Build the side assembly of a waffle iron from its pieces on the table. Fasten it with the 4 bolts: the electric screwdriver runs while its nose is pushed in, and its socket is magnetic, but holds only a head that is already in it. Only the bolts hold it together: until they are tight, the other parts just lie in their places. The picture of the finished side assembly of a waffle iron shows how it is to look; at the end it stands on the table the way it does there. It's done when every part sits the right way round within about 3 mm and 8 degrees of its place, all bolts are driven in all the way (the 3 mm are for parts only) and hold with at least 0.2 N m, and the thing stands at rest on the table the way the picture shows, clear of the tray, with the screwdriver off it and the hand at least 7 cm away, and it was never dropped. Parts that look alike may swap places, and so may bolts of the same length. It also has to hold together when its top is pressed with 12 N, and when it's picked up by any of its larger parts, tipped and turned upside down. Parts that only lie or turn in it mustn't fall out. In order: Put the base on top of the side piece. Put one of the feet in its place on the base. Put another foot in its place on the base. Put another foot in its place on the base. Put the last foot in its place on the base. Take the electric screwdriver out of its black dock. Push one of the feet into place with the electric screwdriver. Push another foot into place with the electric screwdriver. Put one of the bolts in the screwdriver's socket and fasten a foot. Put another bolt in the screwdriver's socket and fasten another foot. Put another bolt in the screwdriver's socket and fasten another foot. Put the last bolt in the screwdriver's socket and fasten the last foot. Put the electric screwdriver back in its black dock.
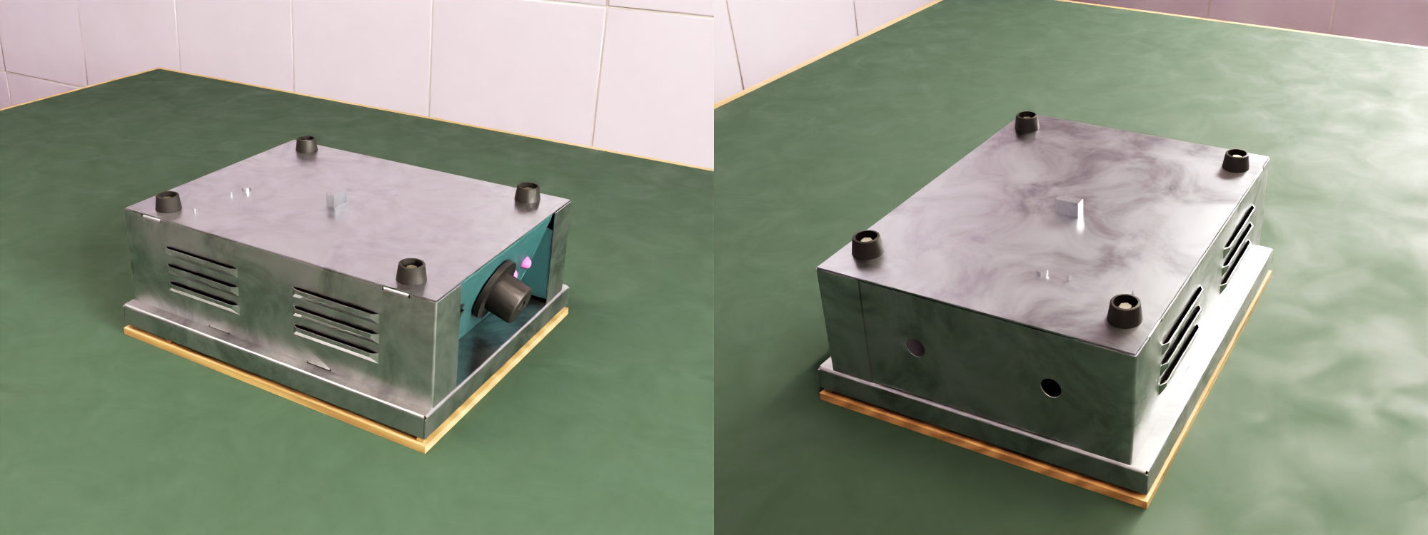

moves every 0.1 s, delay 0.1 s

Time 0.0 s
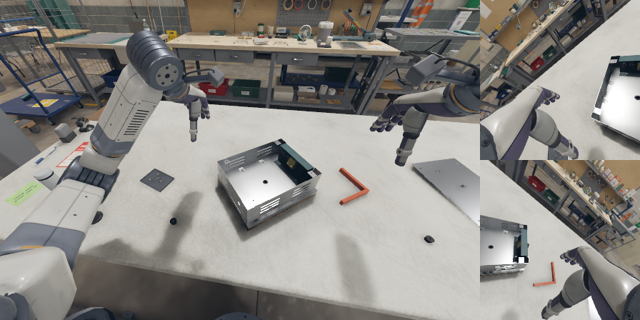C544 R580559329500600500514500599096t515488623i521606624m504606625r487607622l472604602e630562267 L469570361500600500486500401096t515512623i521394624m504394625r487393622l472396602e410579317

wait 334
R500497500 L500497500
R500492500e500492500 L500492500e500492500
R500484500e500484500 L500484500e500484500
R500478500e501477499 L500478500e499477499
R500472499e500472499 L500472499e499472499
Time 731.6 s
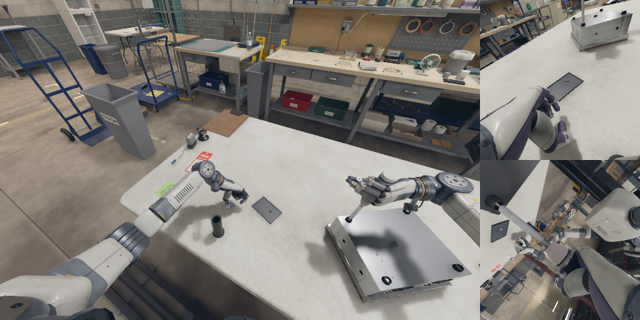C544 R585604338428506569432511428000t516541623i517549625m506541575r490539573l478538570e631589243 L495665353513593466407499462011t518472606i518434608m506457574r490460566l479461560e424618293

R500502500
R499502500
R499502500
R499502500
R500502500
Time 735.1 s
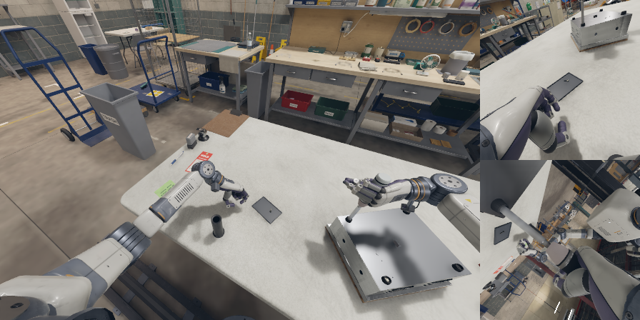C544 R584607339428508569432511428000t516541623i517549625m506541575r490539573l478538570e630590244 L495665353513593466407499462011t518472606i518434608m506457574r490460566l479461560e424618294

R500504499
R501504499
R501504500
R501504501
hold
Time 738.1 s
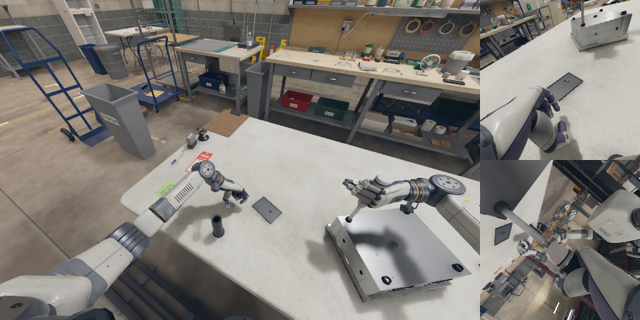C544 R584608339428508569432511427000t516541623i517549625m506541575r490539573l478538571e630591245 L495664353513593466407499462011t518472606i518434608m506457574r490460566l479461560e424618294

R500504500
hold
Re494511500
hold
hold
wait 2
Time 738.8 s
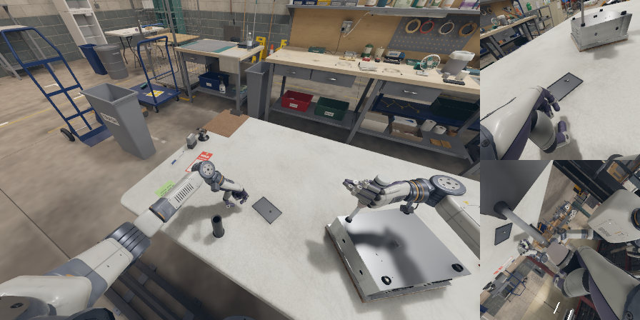C544 R584608339428508569432511428000t516541623i517549625m506541575r490539573l478538571e629593245 L495665353513593466407499462011t518472606i518434608m506457574r490460566l479461560e424619294

hold
R500501500
R500497500
R500490500
R500483500
R500476500
R499478499
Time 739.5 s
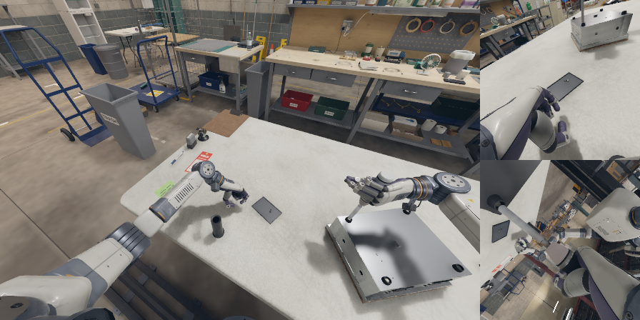C544 R584603339428506569432511428000t516541623i517549625m506541575r490539573l478538571e630591244 L495665353513593466407499462011t518472606i518434608m506457574r490460566l479461560e424618293

R499482499
R500487499
R501491500t507531484
hold
hold
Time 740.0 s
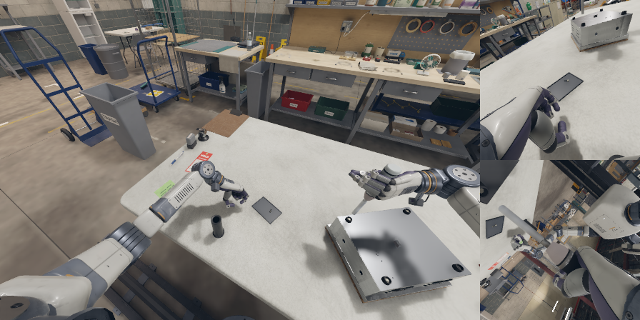C544 R584597339428506569432511428000t516541623i517549625m506541575r490539573l478538571e631589244 L495665353513593466407499462011t518472606i518434608m506457574r490460566l479461560e424618293

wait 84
Rt508531484
hold
hold
hold
hold
hold
hold
hold
hold
hold
hold
hold
hold
hold
hold
hold
hold
hold
hold
hold
hold
hold
hold
hold
hold
hold
hold
hold
hold
hold
hold
hold
hold
hold
hold
hold
hold
hold
hold
hold
hold
hold
Rt507531483
hold
hold
hold
hold
Rt507531484
hold
hold
hold
hold
hold
hold
hold
hold
hold
hold
hold
hold
hold
hold
hold
hold
hold
hold
hold
hold
hold
hold
hold
hold
hold
hold
hold
hold
hold
hold
hold
Rt508532483
hold
hold
hold
hold
hold
hold
hold
hold
hold
hold
hold
hold
hold
hold
hold
hold
hold
hold
hold
hold
hold
hold
hold
hold
hold
hold
hold
hold
hold
hold
hold
hold
hold
hold
hold
hold
hold
hold
hold
hold
hold
hold
hold
hold
hold
hold
hold
hold
hold
hold
hold
hold
hold
hold
hold
hold
hold
hold
hold
hold
hold
hold
hold
hold
hold
hold
hold
hold
hold
hold
hold
hold
hold
hold
hold
hold
hold
hold
hold
hold
hold
hold
R497498498500499499500 L502499500501501500500t500496500i500502500
R490495493504497499500 L512495500504506500500t500497499i500503499m500500499r500500499l500500499
R480494487508494499500 L526491500507512500500t500496498i500504498m500500497r500500497l500500497
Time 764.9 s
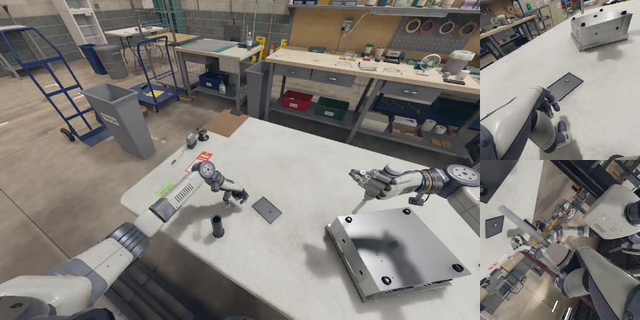C544 R583597338427506568432512427000t516541623i517549625m506541575r490539573l478538571e631589243 L496665353513593466407500463009t518470606i518435608m506457574r490460566l479461560e425618294

R468500480514491498500 L541490501511518501500t500497499
R460508475517489498500 L551491501514523501500i500502499m500500497r500500497l501500497
R454514471520487498500 L556495501516526501500i500502500m500500497r500500497l501499498
R454517470520487498500 L554501501516525501500t500499500m500500497l501499498
R454521470519487498500 L549508501515523500500t500498499i500502500m500500497r500500497l500500498
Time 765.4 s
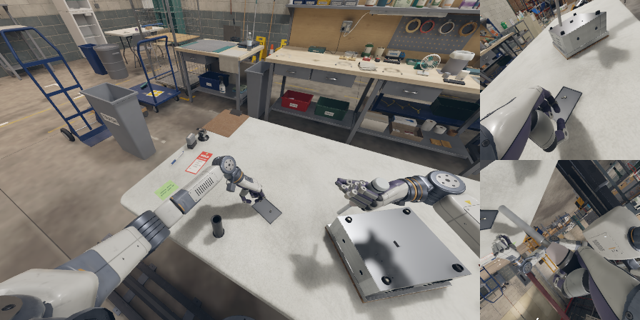C544 R566599327417491555445533423000t516541623i517549625m506541575r490540573l478538571e629594239 L517661355503599483400502497003t518466605i518439606m506456569r490460562l479460555e442614303

R456523471519487498500 L542513500513520500500i500502500m500500497r500499497l500500498
R457525472519487498500 L530516500509514500500t500502501i500499501m500500506r500500505l500501505
R457526472519487498500 L518515500506508500500m500500506
R458528472518488497500 L507510500503504500500m500500503
R459529472518488497500 Lt500501501i500499501m500500502
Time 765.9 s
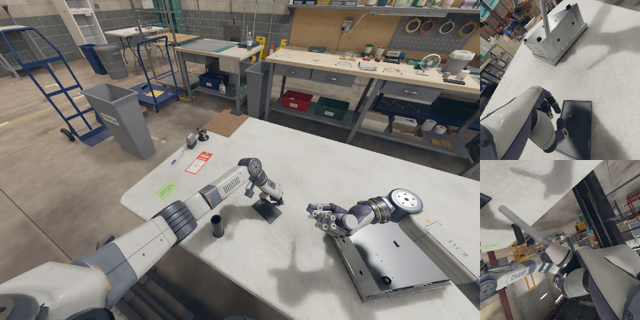C544 R544610312408478531462559429000t516541623i517549625m506541575r490540573l478538571e623604236 L533668356500600499403500523004t518467606i518439607m507457572r490460565l479461559e456610305

R460531473518488497500 Lm500500502r500500501
R460532474518488498500 L500500500
R461532475518488498500
R462533475518488498500
R463535476518488497500
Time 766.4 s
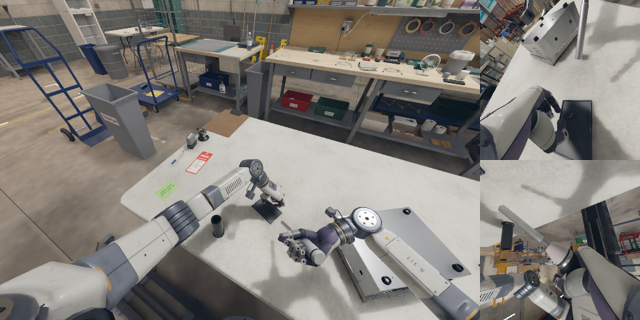C544 R525626298404474505476579444000t516541623i517549625m506541575r490540573l478538571e614614236 L533668356500600500403500523005t518467606i518439608m507457574r490460566l479461559e456610305

R464536477517489497500i507468481
R468535479515491497500
R474531483513492498500
R481524488510494498500t508531484
R487518493507496498500
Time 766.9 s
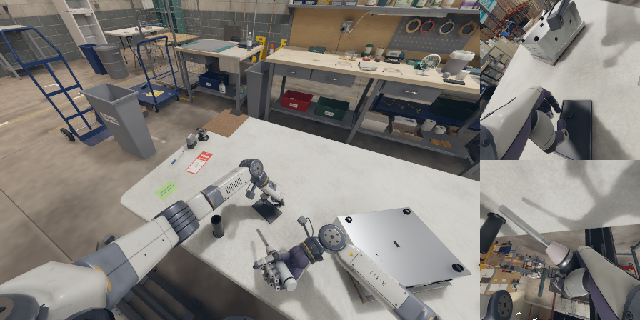C544 R510642287404477482485592463000t516541623i517549625m506541575r490540573l478538571e606621236 L533668356500600500403500523005t518467606i518439608m507457574r490460566l479461559e456610305

R493510497
R498504499
hold
hold
hold
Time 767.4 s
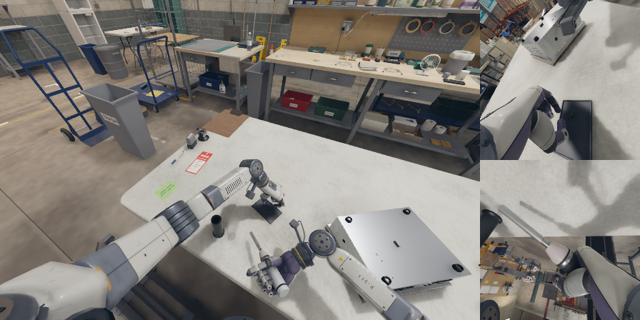C544 R507646286404479479486593467000t516541623i517549625m506541575r490540573l478538571e604622236 L533668356500600500403500523005t518467606i518439608m507457574r490460566l479461559e456610305

R500499500501500499500
hold
hold
hold
hold
hold
hold
hold
hold
hold
hold
hold
hold
hold
hold
hold
hold
hold
hold
hold
Rt507531484
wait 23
L500501499
L500504498
L500506497
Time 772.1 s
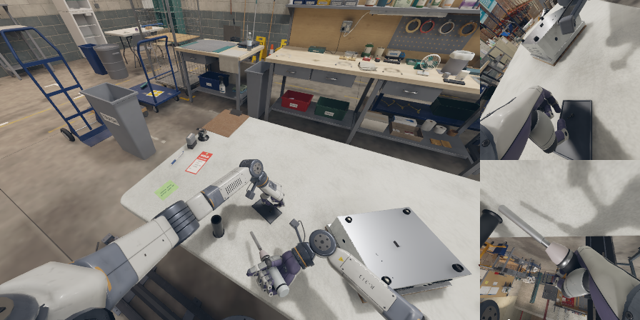C544 R507646286404479479487594467000t516541623i517549625m506541575r490540573l478538571e605622236 L533668356500600500403500523005t518467606i518439608m507457574r490460566l479461559e456610305

L500506497
L500505497
L499505497
L499506498
L499506498
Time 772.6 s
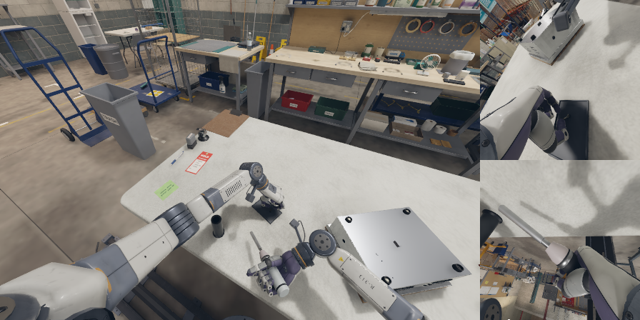C544 R507646286404479479487594467000t516541623i517549625m506541575r490540573l478538571e605622236 L533671354500600500403500523005t518467606i518439608m507457574r490460566l479461559e456611304

L500506498
L500506498
L500506499
L500505499
L500504500
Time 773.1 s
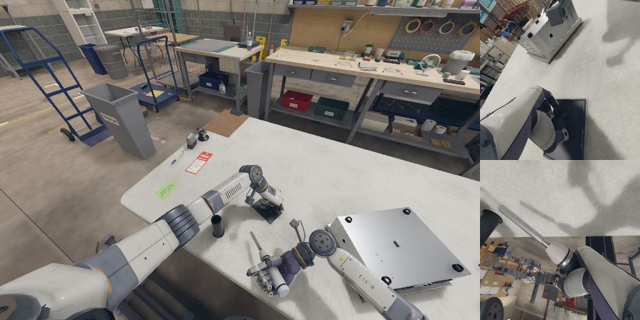C544 R507646286404479479487594467000t516541623i517549625m506541575r490540573l478538571e605622236 L533674354500600500403500523005t518467606i518439608m507457574r490460566l479461559e457612303

L500503500
L500502500
L500502500
hold
L499503500
L500500500i499500500
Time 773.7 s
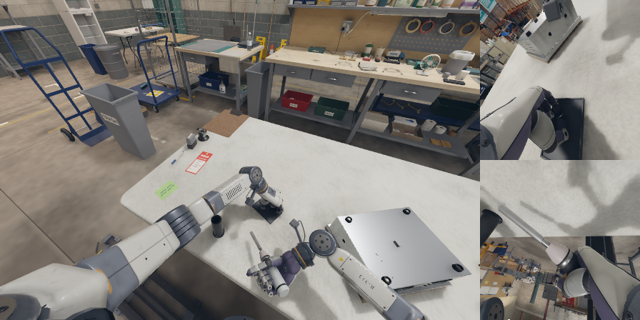C544 R507646286404479479487594467000t516541623i517549625m506541575r490540573l478538571e605622236 L533675354500600500403500523005t518467606i518439608m507457574r490460566l479461559e457612303

hold
hold
hold
hold
Li500500501
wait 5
L499501500t500498499i500502499
Lt500496498i500504498m500500498r500499498l500499498
Lt501495498i501505498m500500497r500500497l501500497
Lt501495498i501505498m500500497r500500497l501500497
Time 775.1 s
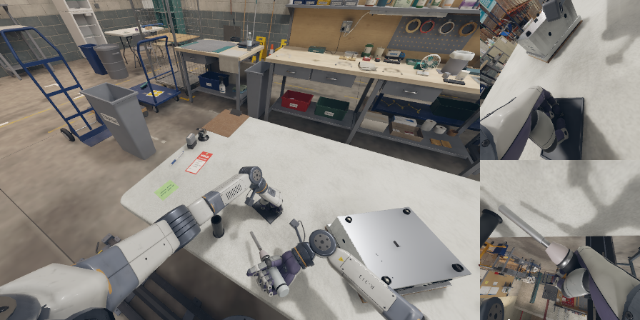C544 R507646286404479479487594467000t516541623i517549625m506541575r490540573l478538571e605622236 L533676354500600500403500523000t518464605i519442606m507457572r490460564l479461558e457612303

Lm500500497r500500497l501500497
Lt500497499i500503499m500500497r500500497
L500500500t500497500m500500497r500500497l500500498
L500501500i501503500m500500497r500500497l500500498
Lt500497499m500500497l500500498
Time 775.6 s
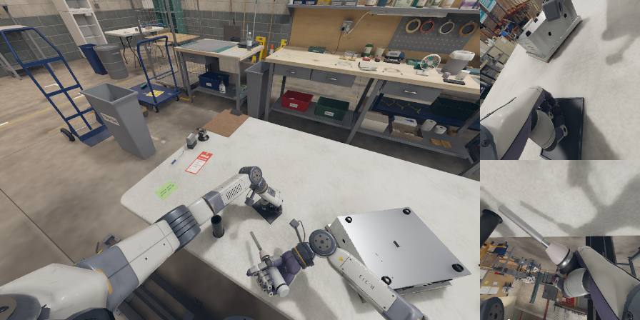C544 R507646286404479479487594467000t516541623i517549625m506541575r490540573l478538571e605622236 L533676354500600500403500523000t518461605i519445606m507457567r490460560l479461554e457612303

L500502500t500498499i500502500m500500497r500499497l500499498
Lt500499500m500499498r500499498
L500501500i499500500m500499500r500498499l500499500
Lt500497499i500502499
Lt500496498i501503499m500499500l500499500
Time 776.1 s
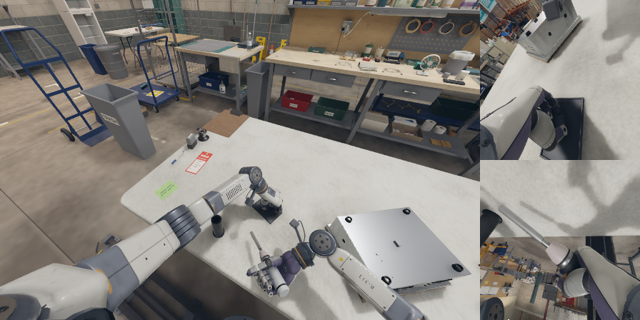C544 R507646286404479479487594467000t516541623i517549625m506541575r490540573l478538571e605622236 L533676354500600500403500523000t518461605i519446606m507456565r490458558l479460552e457612303

Li501504499m500499499r499499499l500499499
Lt500495498
Lm500500498
Li500504498r500499499
Ll500500499
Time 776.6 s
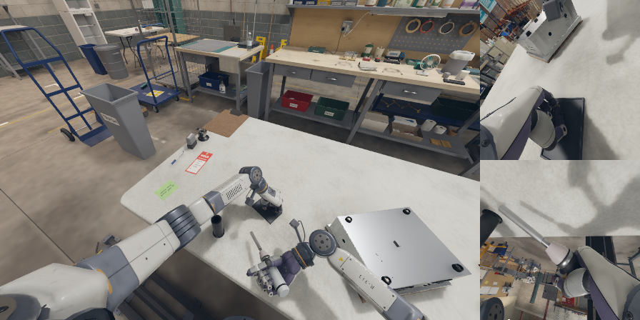C544 R507646286404479479487594467000t516541623i517549625m506541575r490540573l478538571e605622236 L533676354500600500403500523000t518460605i519446607m507455563r490457557l478459552e457612303

hold
hold
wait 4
Le508507490
hold
hold
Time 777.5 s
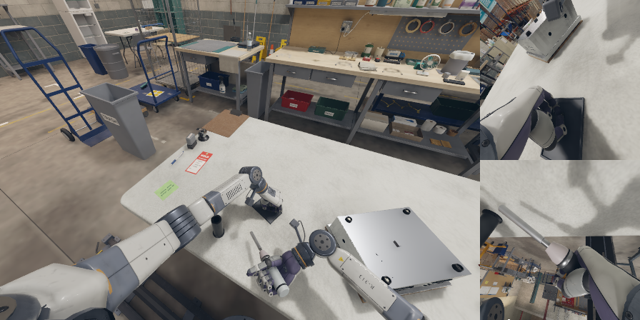C544 R507646286404479479487594467000t516541623i517549625m506541575r490540573l478538571e605622236 L533676354500600500403500523000t518460605i519446607m507455563r490457556l478459551e459614301

Lt501498500i501503499
Lm500500502r500501501l501500502
Lm500501503r500501502
L499499499l501501502
L499495499t500497499i500503498m500500501e495499502
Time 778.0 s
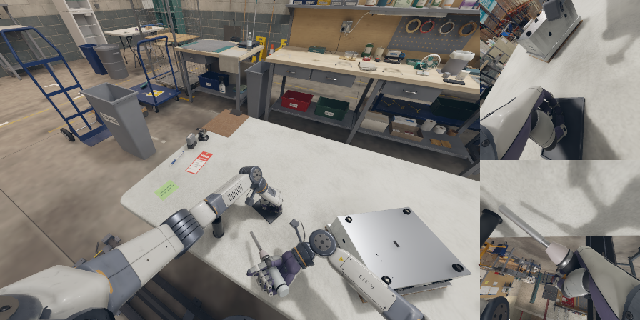C544 R507646286404479479487594467000t516541623i517549625m506541575r490540573l478538571e605622236 L533675354500600500403500523000t518460605i520446607m507456565r490458558l478459552e459614301

L499492500t500498499m500499499r500500499l500500499
L500491501t500497499e492497505
L500494500
Lt500498499
Lm500501501r500500501l500500501
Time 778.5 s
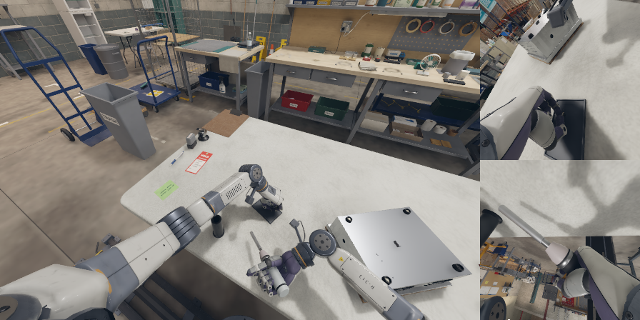C544 R507646286404479479487594467000t516541623i517549625m506541575r490540573l478538571e605621236 L532672354500600500403500523000t518460606i519446607m507455564r490458557l478459552e457613303

hold
hold
Ri507468480
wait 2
Ri507468481 Lm500500501
Ll501500501
hold
L494497497498496500500
L485494494495491500500
R498503503501500500500 L472494491490485499500
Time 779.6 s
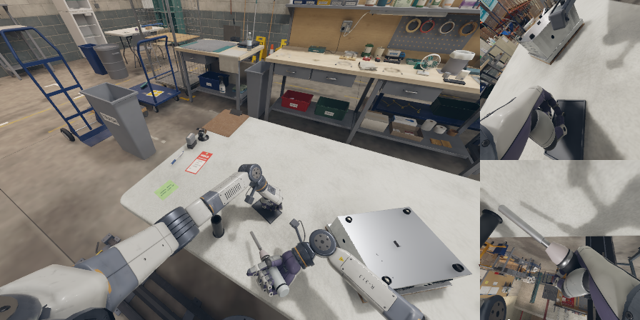C544 R507646286404479479487594467000t516541623i517549625m506541575r490540573l478538571e604621236 L530671352500600497402501518000t518460605i519446607m507456566r490458558l479459553e453614301

R496508507502500500500 L462495489487480499500
R494514513504500500500 L456500486485476499500
R493519518505500501500 L455503486484475499500
R493521520505500501500 L458507486485477499500
R493520518505500501500 L462509488486480499500
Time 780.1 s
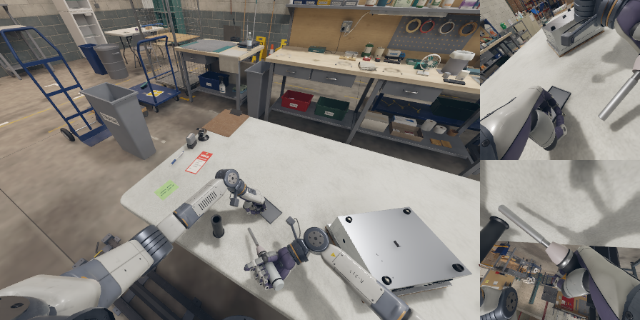C544 R505653292405478478484595472000t516541623i517549625m506541575r490540573l478538571e599625240 L511671345507597475402503481000t518460605i519446607m507456566r490458558l479459553e435623291

R494516514504500500500 L470511490489484499500
R495512510503500500500 L477511493492487499500
R497507506 L486508495495492500500
R499502503
hold
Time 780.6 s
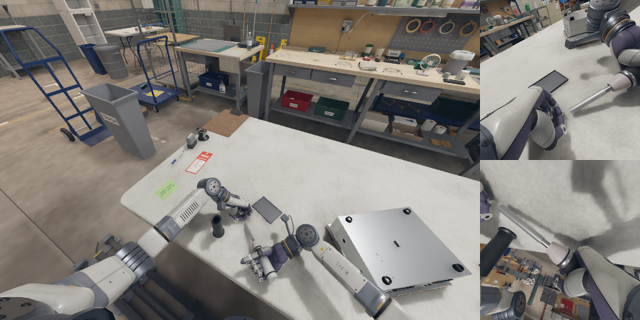C544 R503658297405477477483596476000t516541623i517549625m506541575r490540573l478538571e595626244 L501675342514593465407500462000t518460605i519446607m507456566r490458558l479459553e427626283

hold
hold
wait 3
Lt500498500
hold
Lt500498499
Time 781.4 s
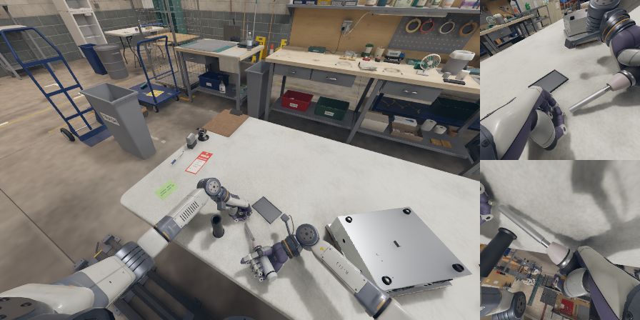C544 R503658297405478477483596476000t516541623i517549625m506541575r490540573l478538571e595626244 L501675342514593465407500463000t518460606i519446607m507456566r490458558l479459553e427626284

L500502500m500500499l500500499
L500505500
L500506500r500500499
L500506499
L500506499
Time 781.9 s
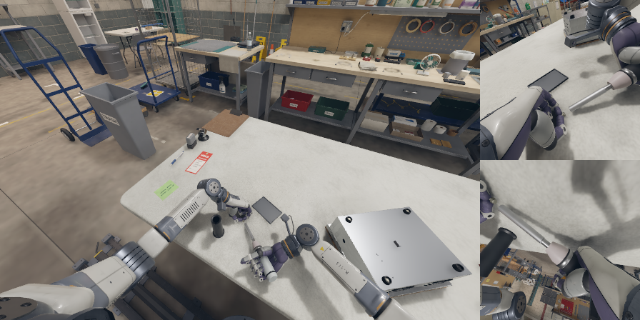C544 R503658297405478477483596476000t516541623i517549625m506541575r490540573l478538571e595626244 L501676342514593465407500462000t518460605i519446607m507456565r490458558l478459553e428626284

Lm500499499
hold
Rt507531484 L499504499
hold
hold
L500503499
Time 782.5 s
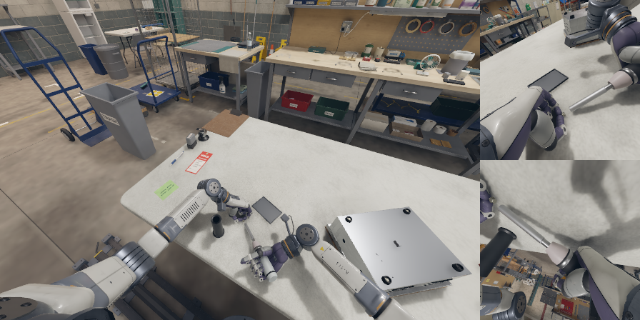C544 R503658297405478477483596476000t516541623i517549625m506541575r490540573l478538571e595626244 L501676342514593466407500462000t518461605i519446606m507455564r490458557l478459552e428626284

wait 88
R499502501
R496505503
R495506505
R496505506
R497502506 L499502499
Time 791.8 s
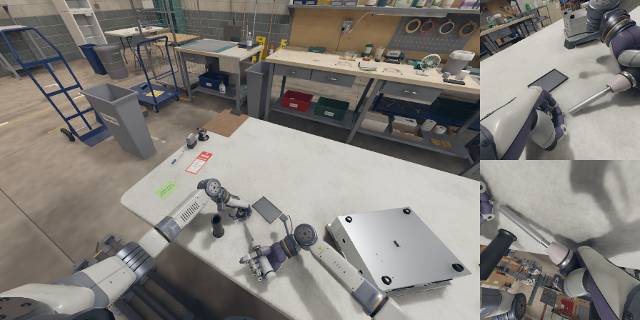C544 R502660298405478477483596476000t516541623i517549625m506541575r490540573l478538571e593627246 L501676342514593466407500462000t518460605i519446606m507455564r490458557l478459552e428626284

R498501505
R499501505 Lt501498500
R500501504
R500500504 Li501503498
R501500504 Lt500498500
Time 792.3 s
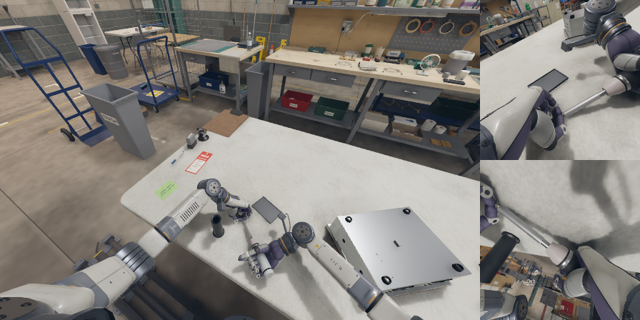C544 R501660300405478477483596477000t516541623i517549625m506541575r490540573l478538571e592627247 L501676342514593466407500462000t519460605i519446607m507455564r490458557l478459552e427626284

R501500504
R501500504 Li500504498
R501500504i507469481
R501500504
R501500504
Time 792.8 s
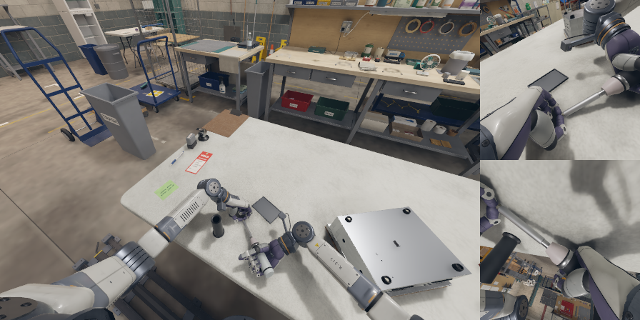C544 R501660301405478477483596477000t516541623i517549625m506541575r490540573l478538570e592627247 L501676342514593466407500462000t518460605i519446607m507455564r490458557l478459552e427626284

R501500504
R501500505 L500503499
R500500505
R499500504
R498500505
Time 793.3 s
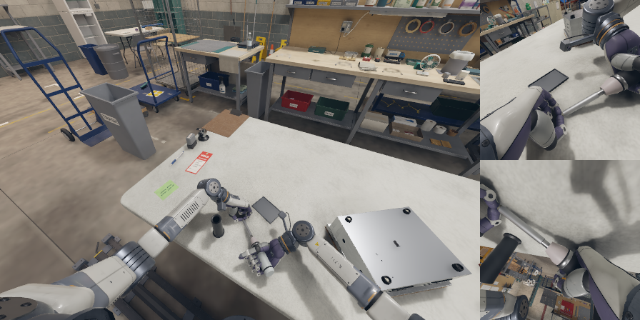C544 R501660301405478477483596477000t516541623i517549625m506541575r490540573l478538571e592627248 L501676342514593466407500462000t518460605i519446607m507455564r490458557l478459552e428626284

R498499505
R497499505
R497499505 L500504498
R497499506 L500503498
hold
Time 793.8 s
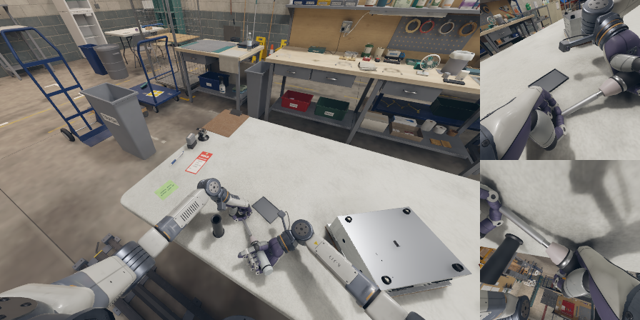C544 R500660302405478477484596477000t516541623i517549625m506541575r490540573l478538571e591627249 L501676343514593466407500462000t518460605i519446607m507455564r490458557l478459552e428626284

R498500505t508532483 L500504497
hold
R498499504
hold
hold
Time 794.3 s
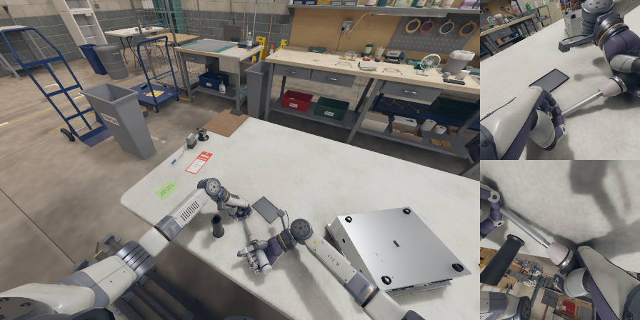C544 R500660303405478478484596477000t516541623i517549625m506541575r490540573l478538571e591627249 L501676343514593466407500462000t517460605i519446607m507455564r490458557l478459552e428626284

hold
R501500501
R502500500
R502499499
hold
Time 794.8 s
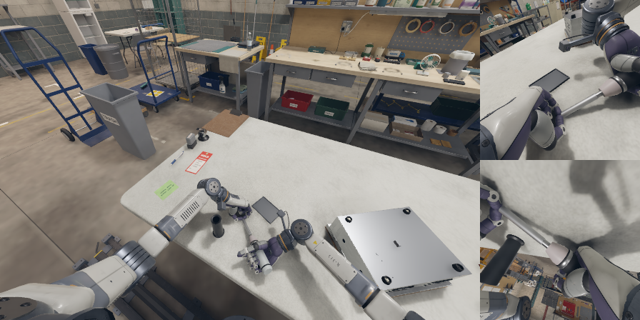C544 R500660302405478478484596477000t516541623i517549625m506541575r490540573l478538571e591627248 L501676343514593466407500462000t517460605i519446607m507455564r490458557l478459552e428626284

R500499501500499500500
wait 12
Lt502498500
hold
hold
hold
Li501503499
Lt501499500i500502499
L500503496t500501500i500499500
L500502496t500503500i500498500
R500499501 L500500497t500505501i499496500
R502495495 L499493498t500510501i498490501m500501503r500500502l500500502
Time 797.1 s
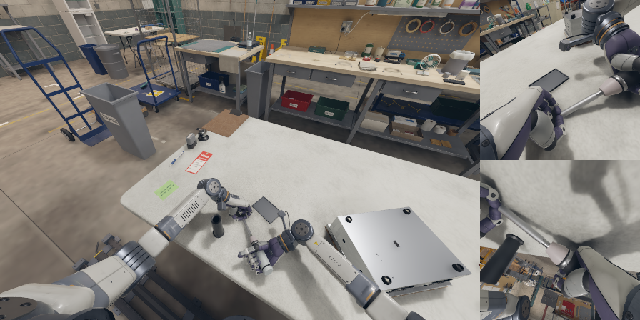C544 R501660302405478478483596477000t516541623i517549625m506541575r490540573l478538571e592627248 L501676342514593466407500462000t517461604i519444606m507455564r490458557l478459552e428626284

R506488486 L499484501t500512503i498489501m500501506r500500504l500500503
R509474483499503503500 L498470505t500508502i499491501l500501503
R511460489497508506500 L496457509t501503500i500498500m499500506r500500503l500500503
R513452499496514509500 L496449511t500500499i500501500m499500504l500500502
R515450507495517512500 L495447512i500502500m500500503r500500502l500500502
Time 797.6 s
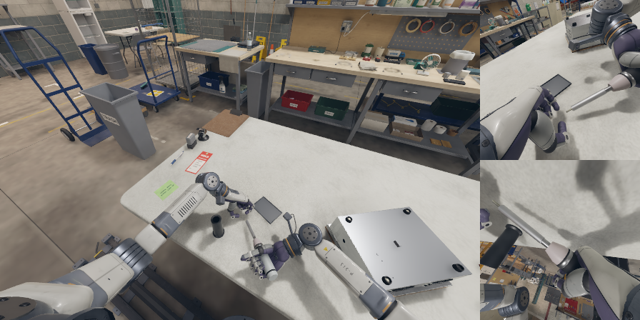C544 R504648298405473485477594476000t516541623i517549625m506541575r490540573l478538571e600625239 L500663344514593466407500462013t517472606i517433608m506456572r490458562l478460556e424623288

R518453513494519513500e509496470 L496449511500500500500m500500502r500500502
R521453516494520514500 L496448511
R524454518494520514500 L496450511r500501501l501500501
R527457518494520514500 L496456510r500502502l501501502
R530459519494520514500 L497465508r500501501l500501501
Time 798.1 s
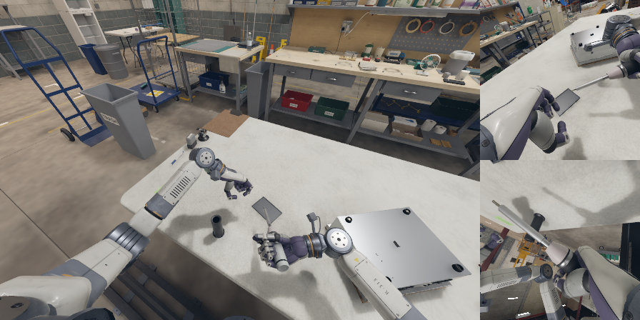C544 R514625306414453518450584479000t516541623i517549625m506541575r490540573l478538571e604623225 L498639350514593466407500462012t517472606i517434608m506456574r490458564l478460558e423616296

R533461518494520514500 L498474506r500501501l500501501
R535463518494519514500 L499485504
R537465517494519513500 L499493502
R539468517494519513500 L500499500
R542470517494519513500
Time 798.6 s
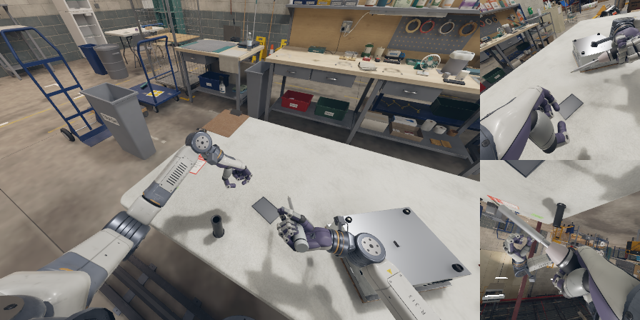C544 R532607316437439549427568491000t516541623i517549625m506541575r490540573l478538571e605620214 L497630352514593466407500462012t517472606i517434608m506456574r490460566l478461560e423614299

R545472516494519513500
R546473514495519513500
R546476512495518512500
R547478510494518512500
R549481509494518512500
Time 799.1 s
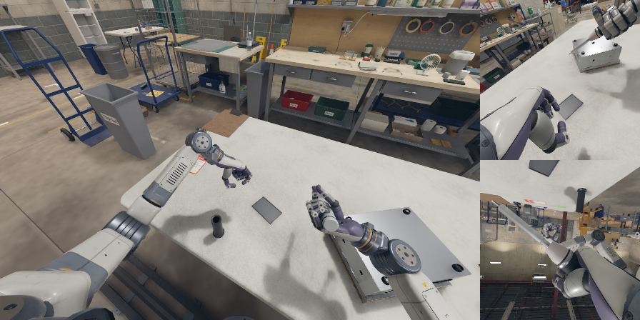C544 R555594324469435570414551510000t516541623i517549625m506541575r490540573l478538571e604619206 L497630352514593466407500462012t517472606i517434608m506456574r490460566l478461560e423614299

R550483506494518512500
R551485505495518513500m500500496
R551486503495518512500
R551489501495518512500
R553490499494518512500
